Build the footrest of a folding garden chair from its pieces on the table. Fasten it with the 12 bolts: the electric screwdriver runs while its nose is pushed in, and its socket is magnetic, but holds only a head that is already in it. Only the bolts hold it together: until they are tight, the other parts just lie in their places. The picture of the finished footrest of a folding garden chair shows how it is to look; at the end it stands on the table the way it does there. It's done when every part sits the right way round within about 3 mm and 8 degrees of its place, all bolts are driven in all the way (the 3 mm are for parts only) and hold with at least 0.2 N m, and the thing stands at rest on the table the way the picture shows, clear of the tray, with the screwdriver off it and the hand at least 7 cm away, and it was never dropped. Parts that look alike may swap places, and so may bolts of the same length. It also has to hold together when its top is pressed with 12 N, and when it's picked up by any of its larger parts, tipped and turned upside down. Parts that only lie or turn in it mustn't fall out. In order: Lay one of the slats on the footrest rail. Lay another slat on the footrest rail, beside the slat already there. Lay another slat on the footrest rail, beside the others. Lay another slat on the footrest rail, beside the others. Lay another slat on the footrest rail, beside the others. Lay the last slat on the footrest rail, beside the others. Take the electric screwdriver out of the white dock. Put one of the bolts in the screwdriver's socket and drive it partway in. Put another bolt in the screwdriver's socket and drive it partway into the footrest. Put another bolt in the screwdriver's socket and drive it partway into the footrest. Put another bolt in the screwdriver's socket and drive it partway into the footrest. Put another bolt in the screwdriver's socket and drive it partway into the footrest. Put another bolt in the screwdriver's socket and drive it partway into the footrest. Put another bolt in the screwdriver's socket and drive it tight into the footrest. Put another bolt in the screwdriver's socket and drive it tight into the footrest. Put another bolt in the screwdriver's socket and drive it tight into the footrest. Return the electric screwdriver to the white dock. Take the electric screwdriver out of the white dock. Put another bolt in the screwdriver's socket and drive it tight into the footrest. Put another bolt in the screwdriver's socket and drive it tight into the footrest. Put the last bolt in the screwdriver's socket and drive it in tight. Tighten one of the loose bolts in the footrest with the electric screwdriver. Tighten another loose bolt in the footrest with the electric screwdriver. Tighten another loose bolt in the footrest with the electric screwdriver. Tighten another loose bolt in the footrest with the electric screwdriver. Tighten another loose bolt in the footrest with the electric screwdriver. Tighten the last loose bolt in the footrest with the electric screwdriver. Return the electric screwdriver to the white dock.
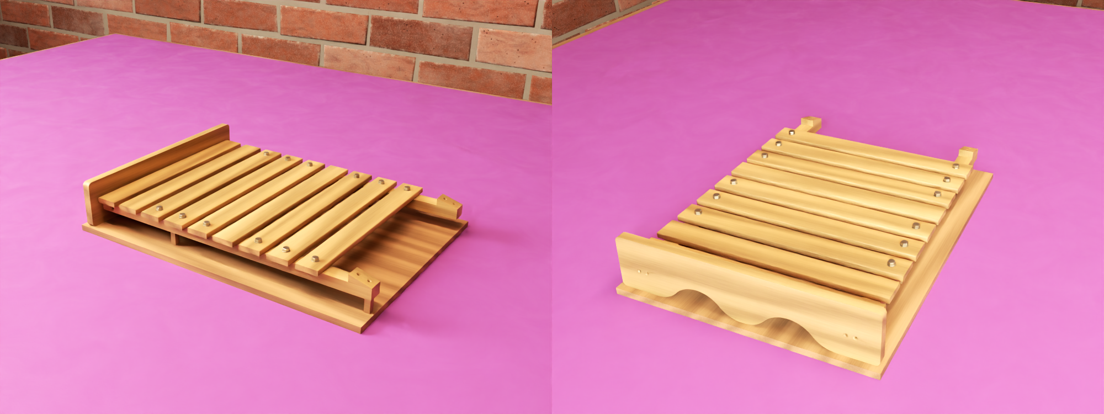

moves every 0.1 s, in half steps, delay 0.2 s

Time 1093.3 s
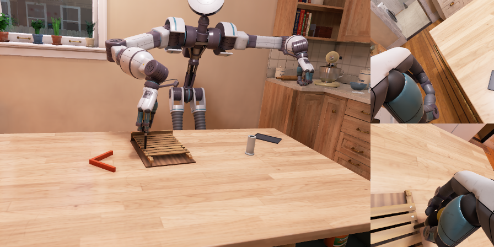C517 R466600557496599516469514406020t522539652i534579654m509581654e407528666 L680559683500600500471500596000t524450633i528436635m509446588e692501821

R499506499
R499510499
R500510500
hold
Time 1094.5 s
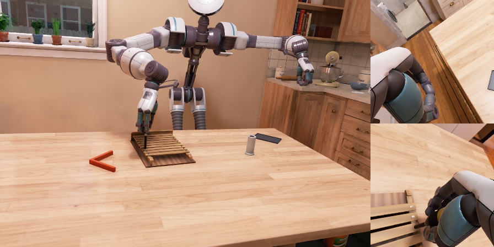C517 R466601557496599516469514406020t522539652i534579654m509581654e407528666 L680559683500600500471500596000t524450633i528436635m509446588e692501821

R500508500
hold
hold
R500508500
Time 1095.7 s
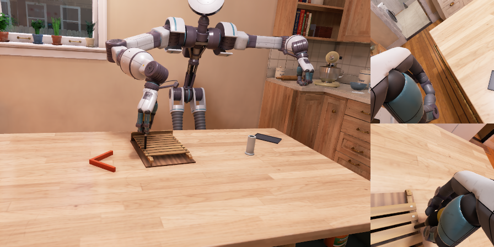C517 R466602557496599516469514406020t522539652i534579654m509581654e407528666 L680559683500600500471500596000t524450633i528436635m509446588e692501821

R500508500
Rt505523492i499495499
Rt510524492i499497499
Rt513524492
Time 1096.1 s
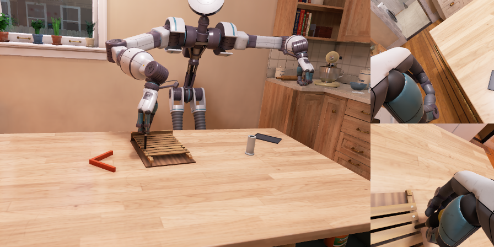C517 R466602557496599516470514406020t513539652i534576653m510582654e407528666 L680559683500600500471500596000t524450633i528436635m509446588e692501821

R499506499
R500506497499502499500t507523492i498495499
hold
hold
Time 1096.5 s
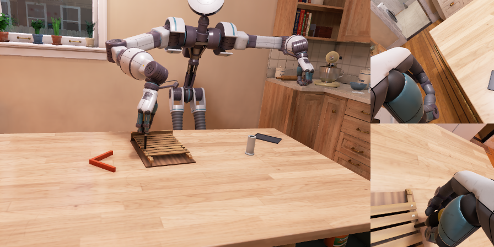C517 R466602557496599516469514406021t520539652i534579654m509581654e407528666 L680559683500600500471500596000t524450633i528436635m509446588e692501821

Ri499494498
Rt507524492
hold
Ri499494499
hold
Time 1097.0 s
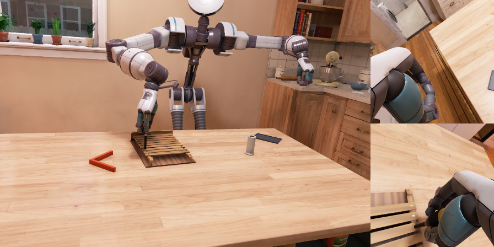C517 R466602557496599516469514406021t520539652i533579654m509581654e407528666 L680559683500600500471500596000t524450633i528436635m509446588e692501821

R501504499
R500502500
R500498500
R501496499t507524492
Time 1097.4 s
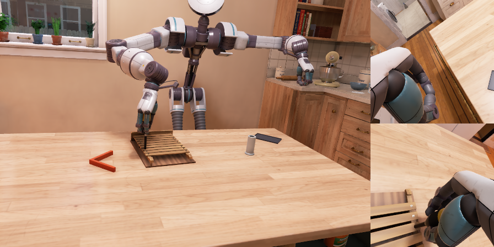C517 R466602557496599516469514406021t520539652i533579654m509581654e407528666 L680559683500600500471500596000t524450633i528436635m509446588e692501821

hold
hold
R501498499
hold
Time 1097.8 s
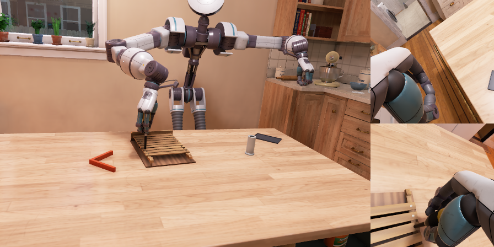C517 R466601557496599516469514406021t521539652i533579654m509581654e407528666 L680559682500600500471500596000t524450633i528436635m509446588e692501821

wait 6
Rt507524492
Ri499493498
hold
hold
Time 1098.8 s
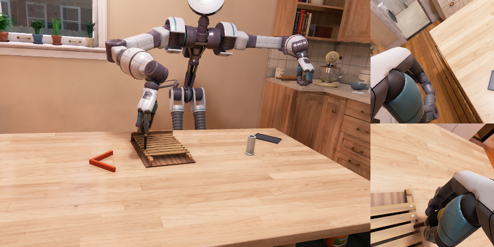C517 R466601557496599516469514406021t521539652i533579654m509581654e407528666 L680559682500600500471500596000t524450633i528436635m509446588e692501821

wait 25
Rt507524492
hold
hold
hold
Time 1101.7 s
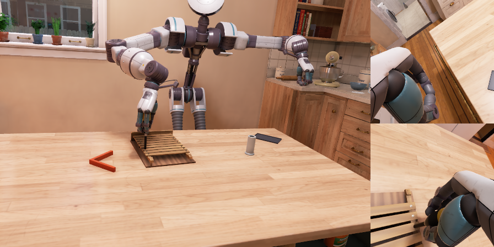C517 R466601557496599516469514406021t522539652i534579654m509581654e407528666 L680559683500600500471500596000t524450633i528436635m509446588e692501821

hold
Ri498492498
hold
hold
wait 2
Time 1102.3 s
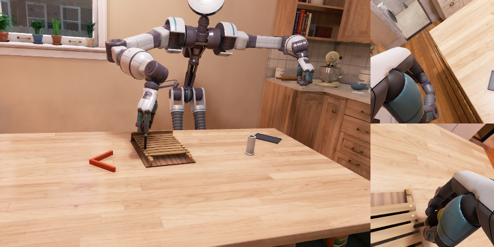C517 R466601557496599516469514406021t522539652i533580654m509581654e407528666 L680559683500600500471500596000t524450633i528436635m509446588e692501821

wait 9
Rt506524492
hold
hold
hold
hold
hold
hold
hold
hold
R503498497500500500500
R510500496501500507500t505523492
R517500493503500516500
R526500490506500522500
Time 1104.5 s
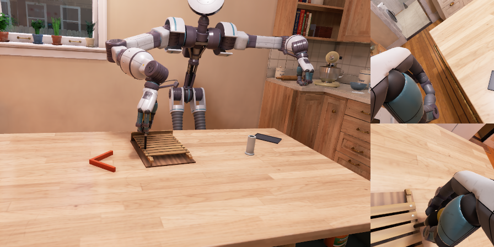C517 R466601557495598517469515406021t522539652i533580654m509581654e408528665 L680559683500600500471500596000t524450633i528436635m509446588e692501821

R530502489507500526500
R532506491507500529500
R532506491507500529500
R530508492505500527500
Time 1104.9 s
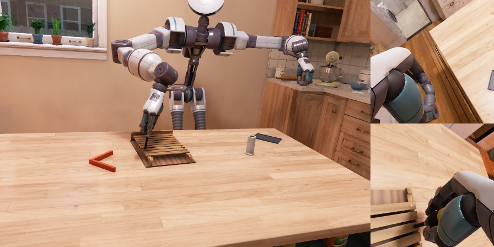C517 R470602555478595522466514407021t522539652i533580654m509581654e420528658 L680559682500600500471500596000t524450633i528436635m509446588e692501821

R526508493506498524500
R519506494505498517500
R512502495502500509500e526494490
R509494498500500503500
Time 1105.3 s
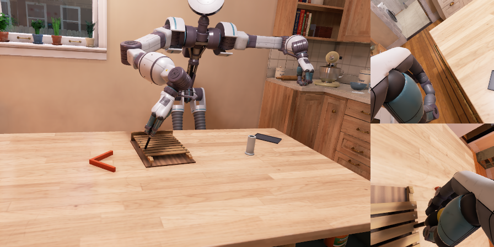C517 R475603554463589527464513408021t522539652i533580654m509581654e432529653 L680560683500600500471500596000t524450633i528436635m509446588e692501821

R507486499
R506476498497500497500
R503470497498498494500t503523492
R497472503503490489500
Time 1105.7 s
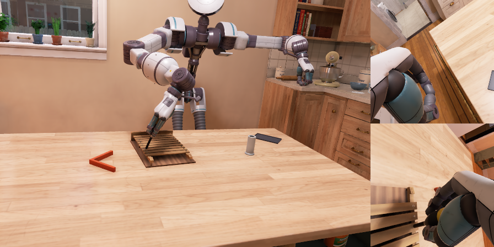C517 R476601554462589527464513408021t523539652i533580654m509581654e433527652 L680560682500600500471500596000t524450633i528436635m509446588e692501821

R492482509511482485500
R484488512515476481500
R482492513515474478500
R479492516511472477500
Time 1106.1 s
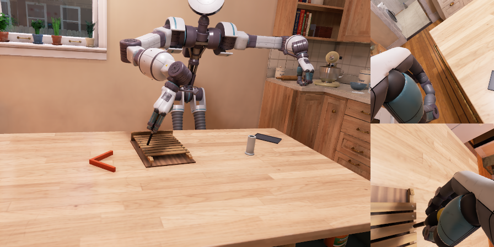C517 R475597555467590528475521405021t523539652i533580654m509581654e427526654 L680559682500600500471500596000t524450633i528436635m509446588e692501821

R479492519508470476500e437492529
R475490523506470476500
R473490527503470476500
R471494528499468477500t502523492
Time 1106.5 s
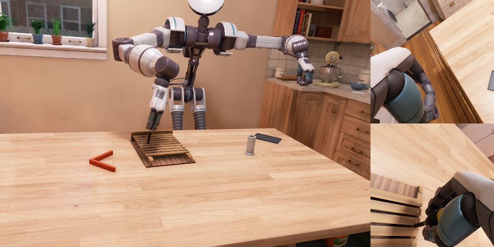C517 R471596559476593528499529404021t523539652i533580654m509581654e415524660 L680559682500600500471500596000t524450633i528436635m509446588e692501821

R471494528496468480500
R473496527490468482500
R477498526487470485500
R482504522487476488500
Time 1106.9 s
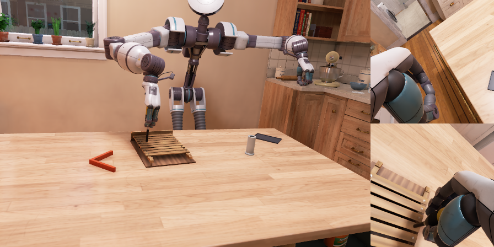C517 R466595564482596520524524406021t523539652i533580654m509581654e401524670 L680559682500600500471500596000t524450633i528436635m509446588e692501821

R489504515489484491500
R494504508
R499500501499498499500
hold
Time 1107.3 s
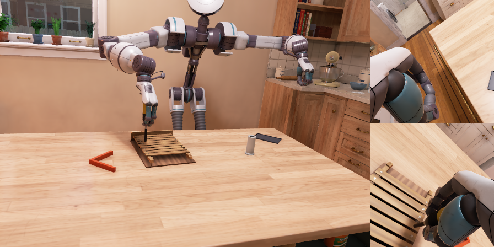C517 R464596567486598510536515408021t523539652i533580654m509581654e394524676 L680559683500600500471500596000t524450633i528436635m509446588e692501821

Rt502523492
hold
hold
hold
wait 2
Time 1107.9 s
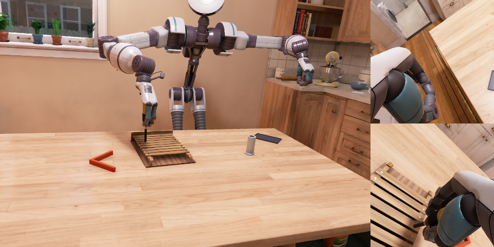C517 R464596567486598511537515408021t523539652i533580654m509581654e394525676 L680559682500600500471500596000t524450633i528436635m509446588e692501821

Rt501523492
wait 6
Ri499492497
hold
Rm499487495
hold
R499498501
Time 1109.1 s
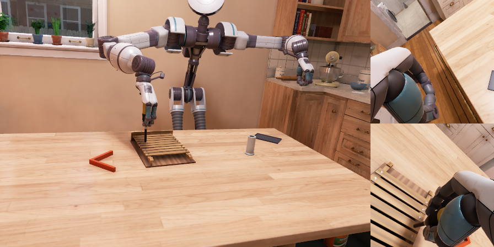C517 R464596567486598511537515408021t522539652i533580654m509581654e394525676 L680559682500600500471500596000t524450633i528436635m509446588e692501821

R496500504500512500500
R491502511500524500500
R486502515500532500500e493494507
R484502515499534501500
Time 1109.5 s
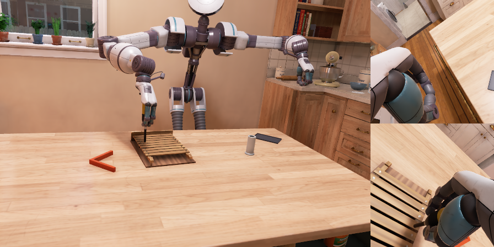C517 R463597567487598512529515406021t522539652i533580654m509581654e393525677 L680559682500600500471500596000t524450633i528436635m509446588e692501821

R485504510499536501500
R491510508501536501500t501522492
R496506501501534501500
R500504497500534500500
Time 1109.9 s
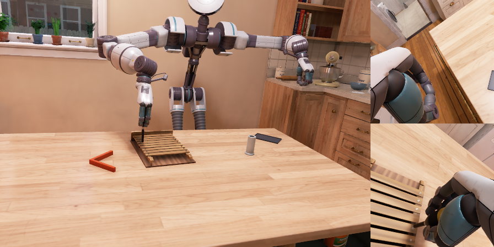C517 R460598570490598515505515401021t522539652i533580654m509581654e392525678 L680560683500600500471500596000t524450633i528436635m509446588e692501821

R501504499500530500500
R501504499500526500500
R500502500500518503500t500522493e508498491
R500502503
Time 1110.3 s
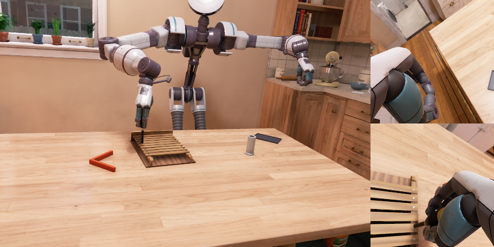C517 R460599570494598517484516403021t522540652i533580654m509581654e395526676 L680559682500600500471500596000t524450633i528436635m509446588e692501821

R500500503500494500500
R500500503500484500500
R498500504500474500500
R497500505500466500500
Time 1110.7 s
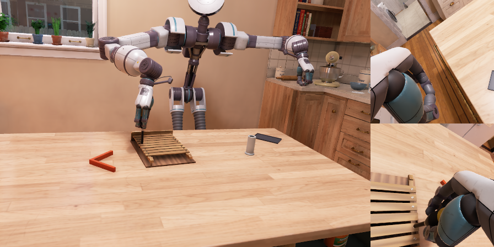C517 R460600570493598517485515402021t522540652i533580654m509581654e394526676 L680559682500600500471500596000t524450633i528436635m509446588e692501821

R497500503500462500500
R500500500500460500500
R500500497500460500500i499492498
R500500497500462500500
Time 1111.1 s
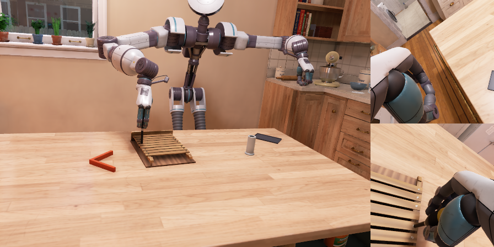C517 R460600571489598514510515402021t522540652i533580654m509581654e392525678 L680559683500600500471500596000t524450633i528436635m509446588e692501821

R501500499500462497500e494492505
R501500501500460497500
R500500503499460499500
R496500501500460500500
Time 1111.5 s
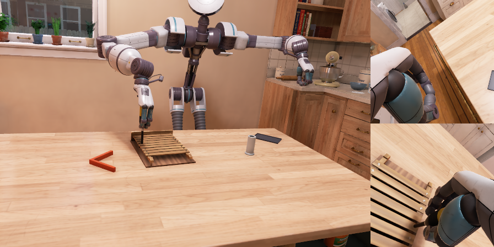C517 R460600570485598511537515408021t522540652i534580654m509581654e391524679 L680559682500600500471500596000t524450633i528436635m509446588e692501821

R496500501500462500500
R499500501501462499500
R500500503501460499500
R499500501500460500500
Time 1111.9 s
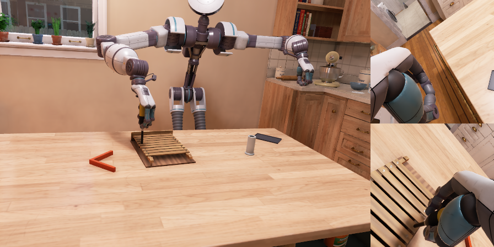C517 R460600570483598506560515422021t522540652i534580654m509581654e390524680 L680559682500600500471500596000t524450633i528436635m509446588e692501821

R499502501500460500500
R499502501500462500500e508500491
R500502500501474499500
hold
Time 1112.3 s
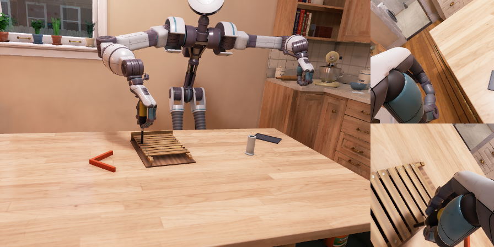C517 R459600571482598501580515441021t522540652i534580654m509581654e391525679 L680559683500600500471500596000t524450633i528436635m509446588e692501821

hold
R500502500500500500500
hold
hold
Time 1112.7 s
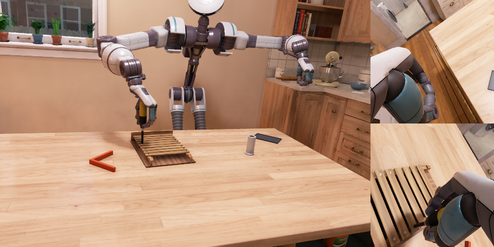C517 R459600570482598500583515446021t522540652i533580654m509581654e391525679 L680559683500600500471500596000t524450633i528436635m509446588e692501821

hold
hold
hold
hold
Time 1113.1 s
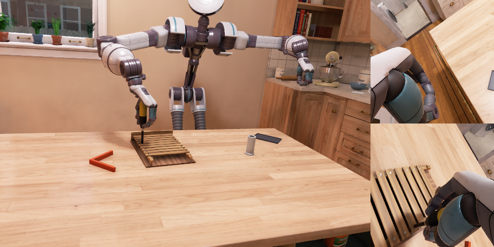C517 R459600571482598500583515446021t522540652i534580654m509581654e391525679 L680559683500600500471500596000t524450633i528436635m509446588e692501821

hold
hold
hold
hold
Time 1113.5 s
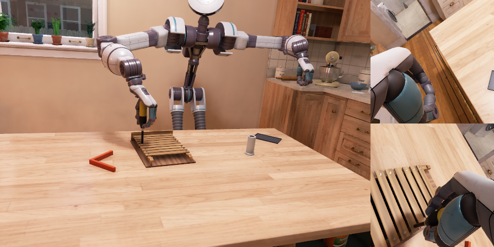C517 R459600571482598500583515446021t522540652i534580654m509581654e391525679 L680559683500600500471500596000t524450633i528436635m509446588e692501821

hold
R499502499500504500500
R499500499500508500500
R500500497500518500500
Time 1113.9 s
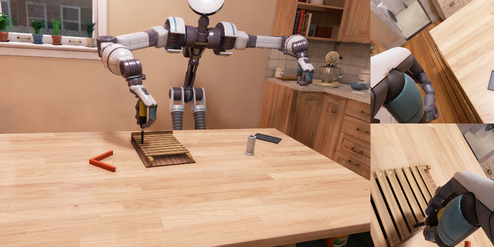C517 R459600570482598500582515445021t522540652i534580654m509581654e391525679 L680559683500600500471500596000t524450633i528436635m509446588e692501821

R501498499500530500500
R504498499500538500500
R504500499500540500500
R503500500500540500500
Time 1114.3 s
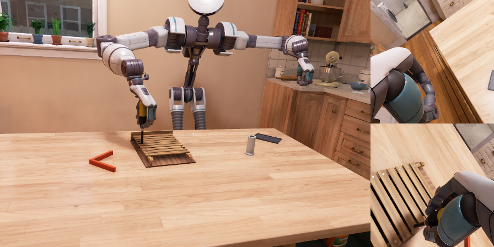C517 R460600570482598504571515431021t522540652i534580654m509581654e390524679 L680559682500600500471500596000t524450633i528436635m509446588e692501821

R500500500500538500500
R499500499499538501500
R496500498499540501500e499494499
R497500497500540500500
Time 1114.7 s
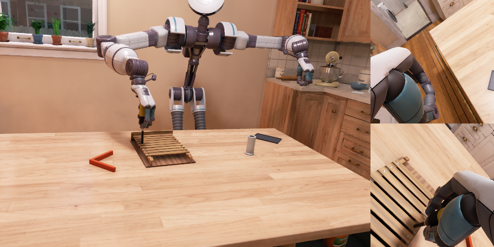C517 R460600570484598509549516414021t522540652i534580654m509581654e390524680 L680559683500600500471500596000t524450633i528436635m509446588e692501821

R500500497500540500500
R503500497499540501500
R503500500499538501500
R503500503499538501500
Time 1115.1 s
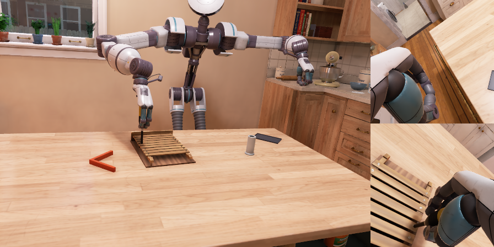C517 R460600570488598513523516404021t522540652i534580654m509581654e391524679 L680559682500600500471500596000t524450633i528436635m509446588e692501821

R501500501500538500500
R501500499500540500500
R500500497500540500500e516500485
R500502497500540503500
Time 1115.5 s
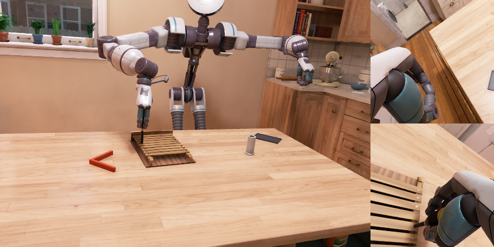C517 R460600570492598516496516401020t522540652i534580654m509581654e393525677 L680559683500600500471500596000t524450633i528436635m509446588e692501821

R501502499500538503500
R501502499501530501500m500487494
R500504500500516500500
hold
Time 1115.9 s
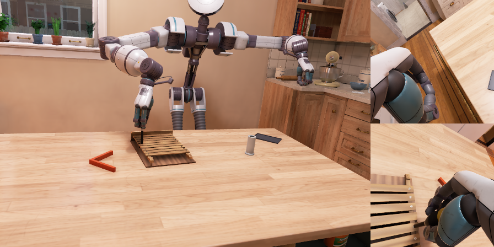C517 R460600570496598518471516406020t522540652i534580654m509581654e396526674 L680560683500600500471500596000t524450633i528436635m509446588e692501821

hold
hold
hold
hold
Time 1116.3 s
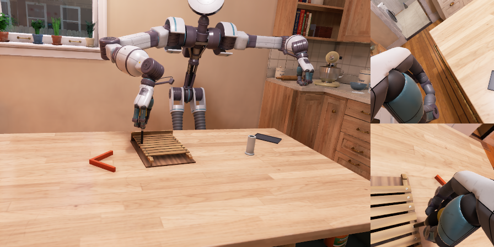C517 R460600570496598517469515406020t522540652i534580654m509581654e396526674 L680559683500600500471500596000t524450633i528436635m509446588e692501821

hold
hold
hold
hold
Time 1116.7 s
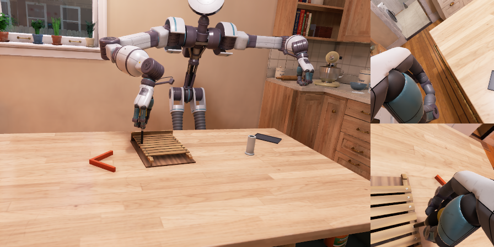C517 R460600570496598517469515406020t522540652i534580654m509581654e397526674 L680559683500600500471500596000t524450633i528436635m509446588e692501821

hold
hold
hold
Ri498492498
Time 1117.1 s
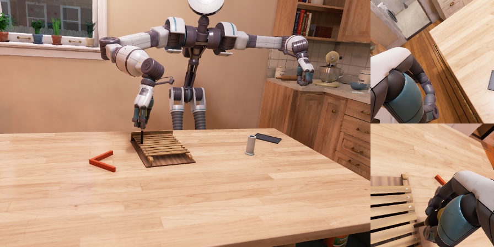C517 R460600570496598517469515406020t522540652i534580654m509581654e396526674 L680559683500600500471500596000t524450633i528436635m509446588e692501821

hold
R501502499500496500500
R504500502500492500500t501522492
R503500503501482501500
